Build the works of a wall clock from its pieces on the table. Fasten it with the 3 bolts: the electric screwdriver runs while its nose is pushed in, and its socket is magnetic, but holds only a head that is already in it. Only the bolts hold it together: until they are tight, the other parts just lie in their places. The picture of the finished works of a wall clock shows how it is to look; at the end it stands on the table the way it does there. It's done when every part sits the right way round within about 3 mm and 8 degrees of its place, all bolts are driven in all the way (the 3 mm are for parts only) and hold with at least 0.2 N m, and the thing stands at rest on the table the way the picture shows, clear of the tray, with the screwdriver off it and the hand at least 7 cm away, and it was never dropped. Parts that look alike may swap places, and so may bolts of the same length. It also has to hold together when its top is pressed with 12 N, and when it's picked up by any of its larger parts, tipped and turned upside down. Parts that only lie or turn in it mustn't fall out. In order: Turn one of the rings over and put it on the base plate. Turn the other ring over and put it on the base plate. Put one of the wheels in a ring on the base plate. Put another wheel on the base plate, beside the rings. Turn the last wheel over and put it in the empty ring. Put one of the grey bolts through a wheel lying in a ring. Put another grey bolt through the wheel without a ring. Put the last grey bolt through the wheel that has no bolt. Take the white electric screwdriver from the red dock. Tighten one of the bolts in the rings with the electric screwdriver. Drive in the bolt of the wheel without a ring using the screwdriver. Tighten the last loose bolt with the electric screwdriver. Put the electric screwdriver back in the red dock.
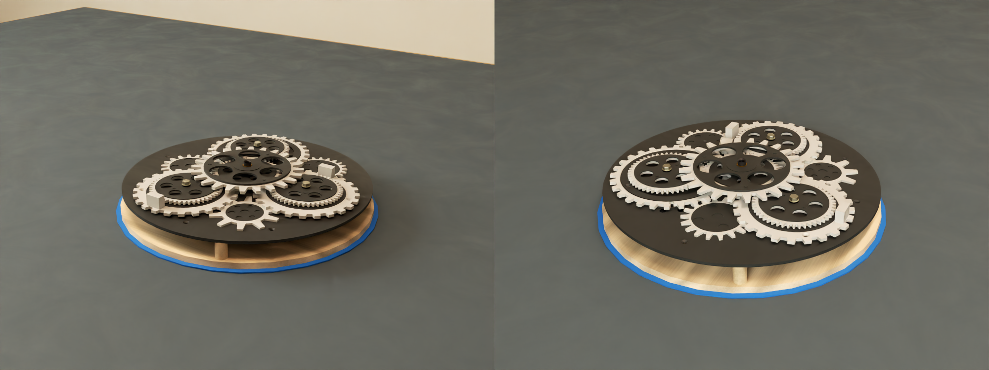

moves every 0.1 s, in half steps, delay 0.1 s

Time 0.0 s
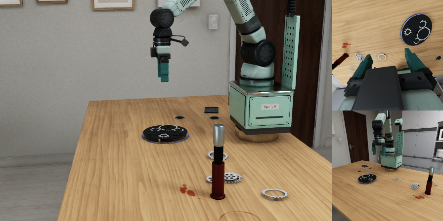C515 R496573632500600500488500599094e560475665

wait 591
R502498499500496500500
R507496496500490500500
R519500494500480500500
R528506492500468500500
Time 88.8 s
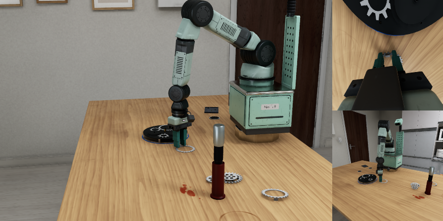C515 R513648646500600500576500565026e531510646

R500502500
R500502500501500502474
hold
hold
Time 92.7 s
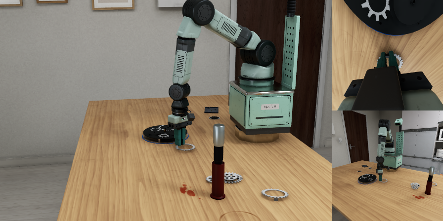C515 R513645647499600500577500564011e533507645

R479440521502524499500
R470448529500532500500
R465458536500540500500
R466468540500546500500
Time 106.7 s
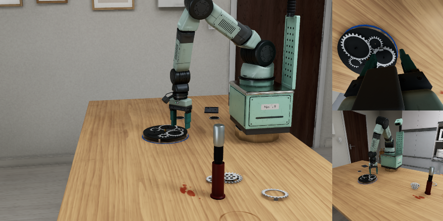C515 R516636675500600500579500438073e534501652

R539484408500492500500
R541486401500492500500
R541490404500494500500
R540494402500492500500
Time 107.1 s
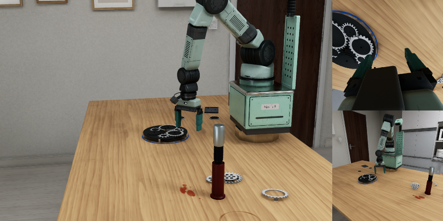C515 R524632655500600500582500443094e546496640

R540496405500492500500
R541498407500492500500
R542498405500492500500
R542498405499492498500
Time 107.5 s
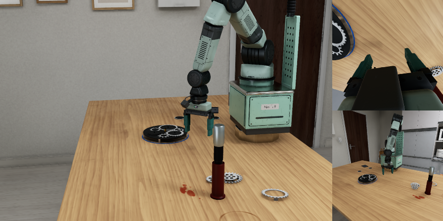C515 R533631634500600501585501448094e561496627

R541498407499494498500
R541498404500492500500
R542498405500492500500
R544500404498492501500
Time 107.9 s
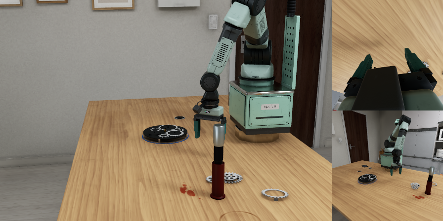C515 R542631614500600501588500453094e578498616

R544502404498492501500
R544504407500494500500
R544504407500494500500
R547504404499492498500e563536475
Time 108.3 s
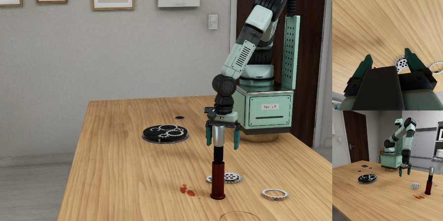C515 R552631593500600501591501458094e594504609

R545506408499492498500
R548510406500492500500
R546510410498492501500
R549510410498492501500
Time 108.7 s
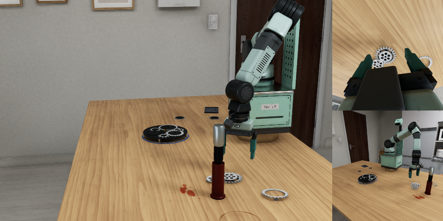C515 R562632572500600501593500463094e606513604

R549510410500492500500
R549512410499494498500
R549516410499494498500
R549520413498492501500
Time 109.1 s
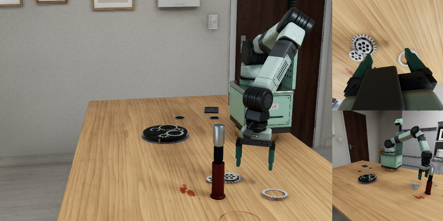C515 R573635552500600501595501468094e613523600

R542524427498494501500
R535526443499496498500
R521528460499496498500
R512528477
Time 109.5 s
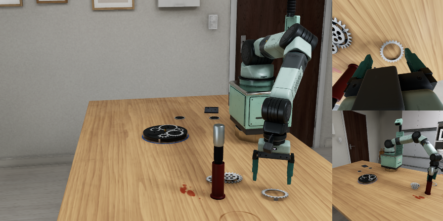C515 R583640536499600501596501473094e615536596

R506522489
R502514496
R499506498
R500502500
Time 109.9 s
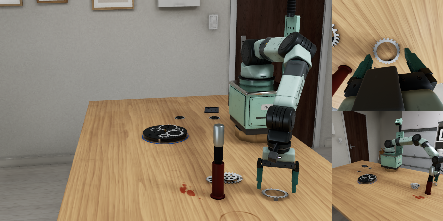C515 R585644533500600501596500474094e614542595

hold
hold
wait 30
R500502500
R498504501
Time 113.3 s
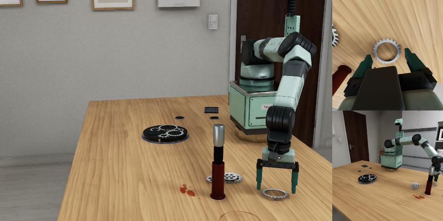C515 R585645533500600500596500474094e614542595

R498508501
R498512501
R500512503
R498512504
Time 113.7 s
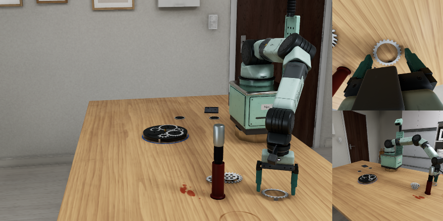C515 R584647533500600500596500474094e614543595

R500508503
R500506500
hold
R500502500
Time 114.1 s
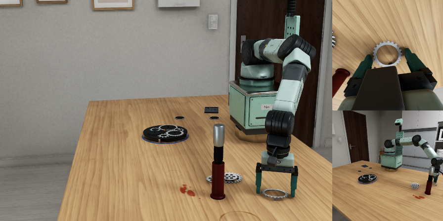C515 R584648533500600500596500474094e614544595

R500500500500500500497
hold
hold
R500500500500500500497
hold
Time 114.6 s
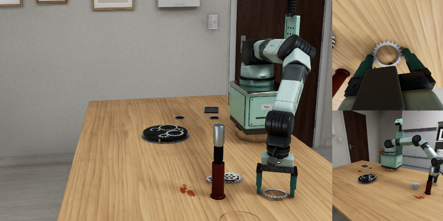C515 R584648533500600500596500474091e614544595

R500500500500500500497
hold
R500500500500500500497
hold
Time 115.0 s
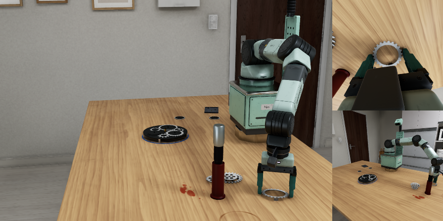C515 R584648533500600500596500474085e614544595

R500500500500500500497
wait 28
R500494500
R497486500
R495472507500496500500
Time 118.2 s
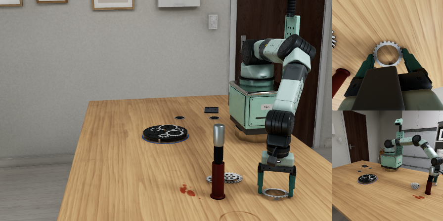C515 R584647533500600500596500474083e614544595

R489458518500490500500
R481452533498482501500
R472454550498474501500e504430517
R472464559493468501500
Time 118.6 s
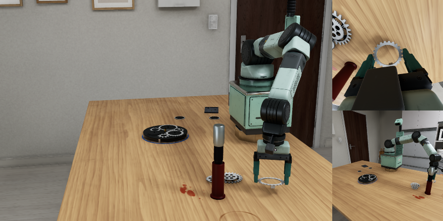C515 R581639539499600499599501484083e614534596

R469474562484466500500
R466482561477466498500
R466486558473466497500
R468488554472470498500
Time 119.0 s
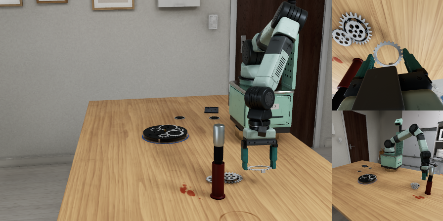C515 R574633552502599486600500509083e608516602

R474492546476474497500e369446547
R476494542478476496500e360468552
R479496537479478494500e361484557
R481496533483480493500
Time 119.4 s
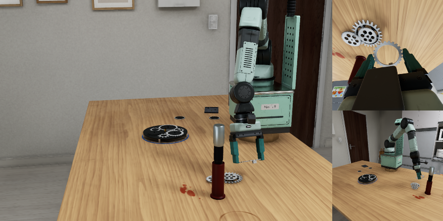C515 R568632562509594468596500528083e579503612

R485496532486480493500e404502551
R482496534483480493500
R476496542478476490500
R466496553473470487500
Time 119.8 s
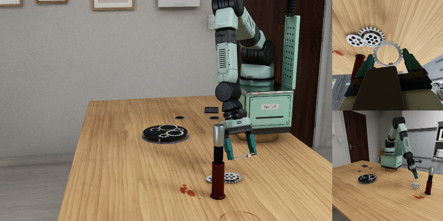C515 R564631569519589459591500542083e557503623

R466496558471466485500
R466498561472466482500
R470500560475466480500
R469502562476466478500
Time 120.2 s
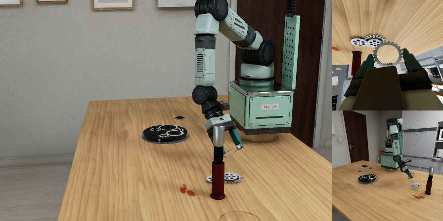C515 R556630582541576449578501563083e543506632

R470504557478466477500
R469508559479468476500
R469510562482468473500
R467512560482468473500
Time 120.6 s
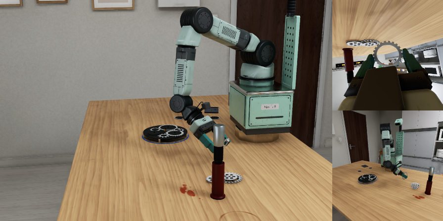C515 R549631595565558451560501580083e530517640

R471516555485470476500
R477518544489476478500
R485522532494484484500
R489524520496490490500
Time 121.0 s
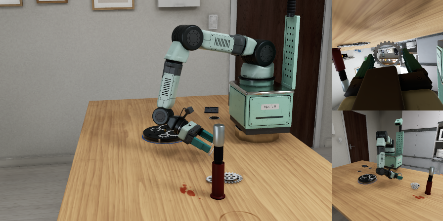C515 R543635607583540461542500591083e521533645

R494518508e498530494
R497514503
hold
hold
